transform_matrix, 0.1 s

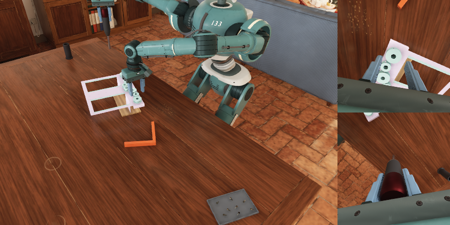R 371 -490 1073, 0 0 -100, 87 -50 0, 38. L 486 -59 886, -1 0 -100, 99 -12 -1, 49. Base. Camera 1013 752 1554, -52 -57 -64, -76 65 2
right matrix: 0.496 0.868 -0.004 0.371 0.868 -0.496 0.001 -0.490 -0.001 -0.004 -1.000 1.073; gripper: 0.038
left matrix: 0.117 0.993 -0.006 0.486 0.993 -0.117 -0.001 -0.059 -0.001 -0.006 -1.000 0.886; gripper: 0.049
base: 0.000 0.000 0.000

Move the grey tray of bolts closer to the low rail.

right matrix: 0.497 0.868 -0.005 0.370 0.868 -0.497 0.001 -0.489 -0.002 -0.005 -1.000 1.075; gripper: 0.028
left matrix: 0.117 0.993 -0.006 0.485 0.993 -0.117 -0.003 -0.058 -0.003 -0.006 -1.000 0.886
base: 0.000 0.015 0.000
